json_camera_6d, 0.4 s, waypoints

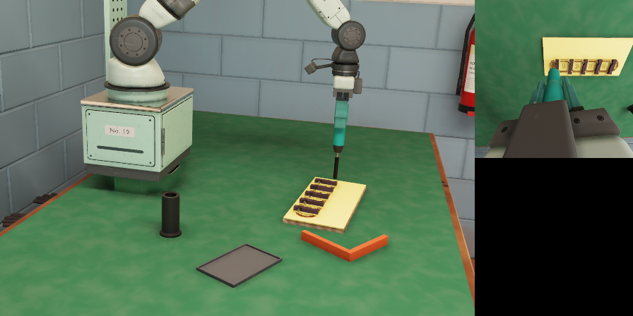R 267 -95 1524, -3 95 31, -17 30 -94, 34. Camera 552, 4 -95 -31
{"arm": {"position": [0.267, -0.095, 1.524], "rotation": [0.984, 0.085, -0.154, -0.173, 0.297, -0.939], "gripper": 0.034}}

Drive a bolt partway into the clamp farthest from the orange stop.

{"arm": {"position": [0.272, -0.093, 1.518], "rotation": [0.984, 0.085, -0.155, -0.173, 0.297, -0.939], "gripper": 0.000}}
